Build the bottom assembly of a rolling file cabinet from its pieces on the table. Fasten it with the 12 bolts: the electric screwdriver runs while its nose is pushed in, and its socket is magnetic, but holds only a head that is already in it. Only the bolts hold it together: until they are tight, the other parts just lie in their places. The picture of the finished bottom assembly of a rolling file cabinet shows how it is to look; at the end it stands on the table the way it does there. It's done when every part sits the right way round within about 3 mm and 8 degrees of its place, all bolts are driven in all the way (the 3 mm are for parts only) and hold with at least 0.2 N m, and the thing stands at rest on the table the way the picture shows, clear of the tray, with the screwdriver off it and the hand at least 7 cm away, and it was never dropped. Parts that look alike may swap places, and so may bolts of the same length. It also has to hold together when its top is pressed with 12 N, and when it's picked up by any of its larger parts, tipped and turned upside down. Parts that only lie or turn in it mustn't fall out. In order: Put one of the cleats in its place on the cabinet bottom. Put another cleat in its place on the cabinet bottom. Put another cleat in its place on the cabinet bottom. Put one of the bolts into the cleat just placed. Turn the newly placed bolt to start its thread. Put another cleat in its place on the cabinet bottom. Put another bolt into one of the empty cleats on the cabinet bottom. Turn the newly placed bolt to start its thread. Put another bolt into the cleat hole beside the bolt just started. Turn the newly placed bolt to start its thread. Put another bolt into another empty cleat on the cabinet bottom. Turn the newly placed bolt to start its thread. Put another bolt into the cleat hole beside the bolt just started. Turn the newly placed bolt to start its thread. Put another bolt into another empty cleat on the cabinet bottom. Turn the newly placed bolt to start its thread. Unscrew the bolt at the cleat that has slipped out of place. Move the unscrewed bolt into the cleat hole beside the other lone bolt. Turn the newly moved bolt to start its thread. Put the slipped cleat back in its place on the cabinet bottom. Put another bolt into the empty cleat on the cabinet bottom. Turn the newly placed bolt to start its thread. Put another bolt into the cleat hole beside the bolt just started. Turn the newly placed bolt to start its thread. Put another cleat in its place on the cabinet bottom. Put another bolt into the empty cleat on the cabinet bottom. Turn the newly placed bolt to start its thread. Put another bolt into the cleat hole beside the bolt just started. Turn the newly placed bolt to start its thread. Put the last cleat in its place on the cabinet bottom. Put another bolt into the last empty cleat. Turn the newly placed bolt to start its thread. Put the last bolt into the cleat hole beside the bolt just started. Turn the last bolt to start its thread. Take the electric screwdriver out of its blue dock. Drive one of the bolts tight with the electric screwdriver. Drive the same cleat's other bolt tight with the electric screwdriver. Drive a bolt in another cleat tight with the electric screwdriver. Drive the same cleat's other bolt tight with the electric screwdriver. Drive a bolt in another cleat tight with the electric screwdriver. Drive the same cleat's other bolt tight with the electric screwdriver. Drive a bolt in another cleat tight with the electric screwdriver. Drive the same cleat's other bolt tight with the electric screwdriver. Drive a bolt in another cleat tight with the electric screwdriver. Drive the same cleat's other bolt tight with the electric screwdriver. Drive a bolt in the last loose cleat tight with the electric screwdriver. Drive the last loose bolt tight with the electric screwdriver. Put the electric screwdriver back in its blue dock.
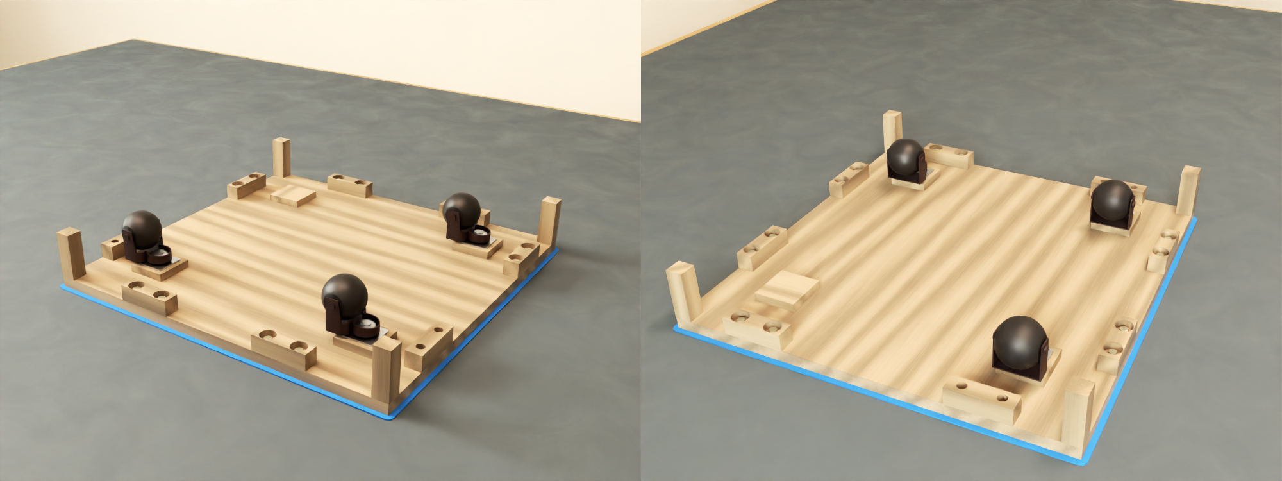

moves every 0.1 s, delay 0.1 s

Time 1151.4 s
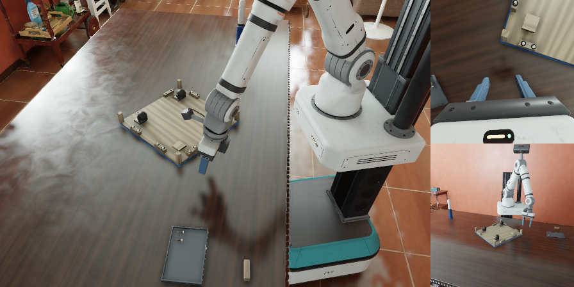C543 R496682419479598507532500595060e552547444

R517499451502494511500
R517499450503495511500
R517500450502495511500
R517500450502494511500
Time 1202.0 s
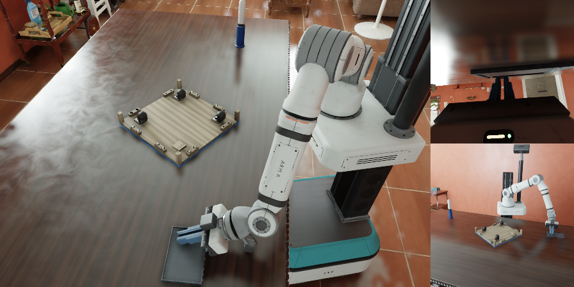C543 R479689365414550508491500400006e555580402

R499468504500501499500
R497464509500502497500
R493467520499504494500
R487476536499507490500
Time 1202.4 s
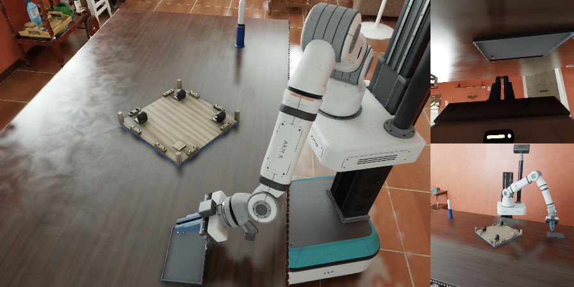C543 R478676367415552509490501401006e558570408

R483486547498509487500
R482493550497509486500
R483498551497509485500
R483500550497510485500
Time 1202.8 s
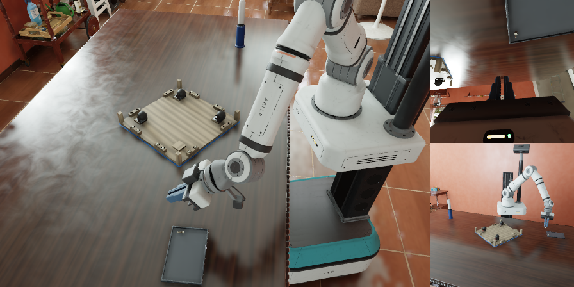C543 R471669388429568517477500403006e553557425

R482502550496510485500
R482503550495510486500
R482502550495510486500
R482502549495509486500
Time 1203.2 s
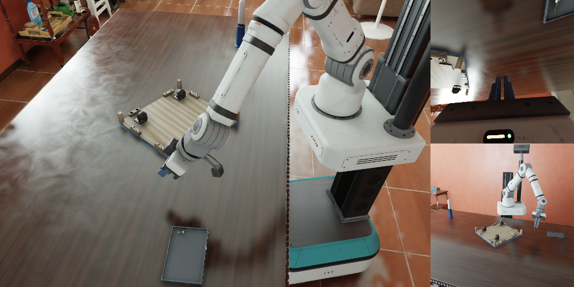C543 R463670410448583521463500407006e545555437

R482502549494509486500
R483501549493510487500
R483501548493510487500
R483501547493509487500
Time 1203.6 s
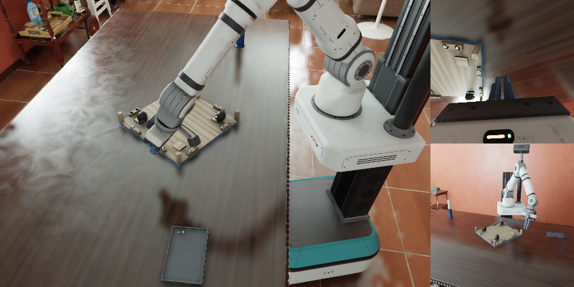C543 R456671428465592519452500412006e540555447

R483501547492509487500
R483501546492509488500
R482502546491510488500
R481501547491510488500
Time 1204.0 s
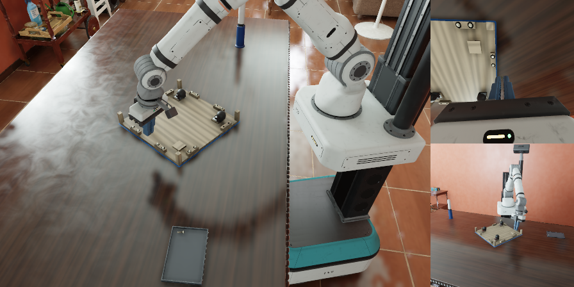C543 R448671451488599510439501420006e528561463

R481500548491509489500
R481500547490509489500
R481500546489510489500
R482501547489510490500
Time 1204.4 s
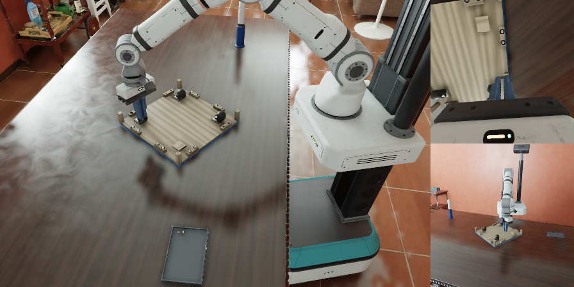C543 R440672471506600495429501430006e518572477

R482502545490509491500
R483504543490508492500
R484509538490508493500
R487513533492507494500
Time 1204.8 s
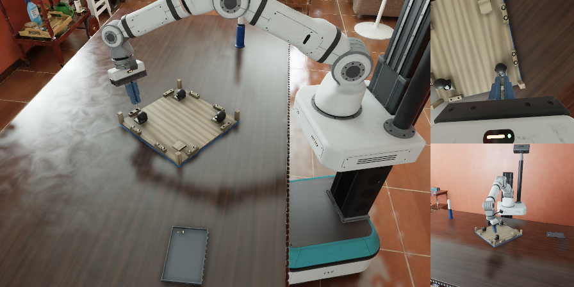C543 R432673490517596478420501440006e510591492

R492516524494504495500
R496518513497502497500
R498517505499502499500
R499513501
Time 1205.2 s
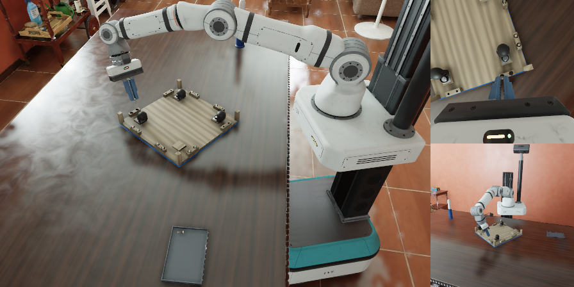C543 R429680498521593470417501444006e506607497

R500508500
hold
hold
hold
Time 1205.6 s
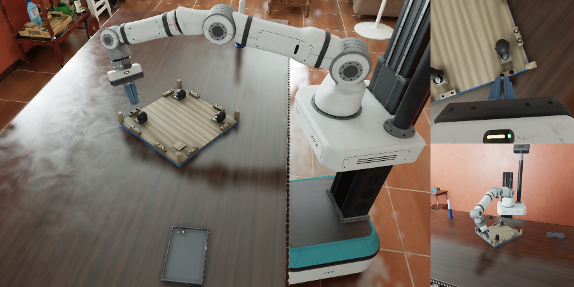C543 R429683498521593470417501445006e506608498

hold
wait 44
R501501500499500500500
R501503500
R501505500
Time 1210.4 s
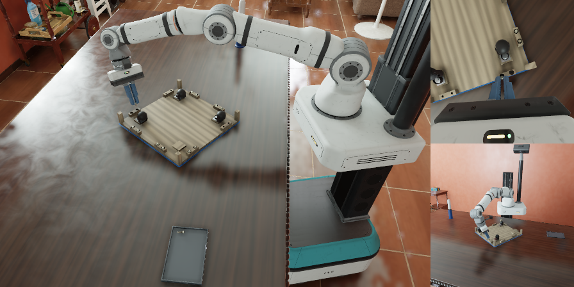C543 R429683498521593469417501445006e506608498

R501506499
R500505499
R500505500
R500504500
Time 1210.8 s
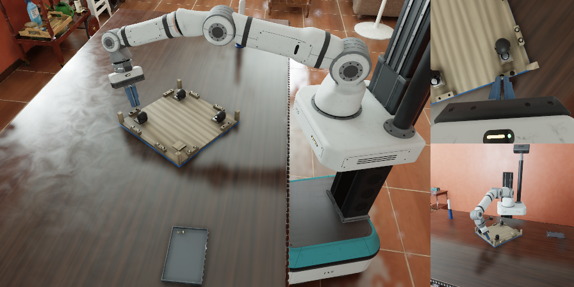C543 R429686498521593469417501445006e506609498

hold
R500501500
hold
R501501500
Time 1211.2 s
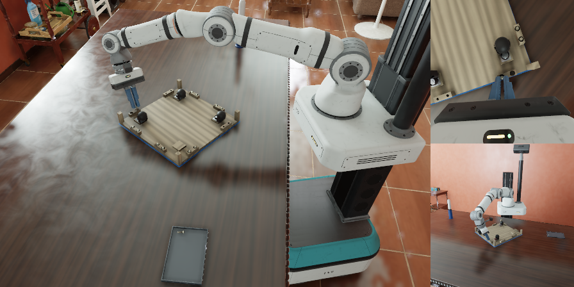C543 R429687498521593469417501445006e505609498

R500501500
R500501500
R500502500
R500502500
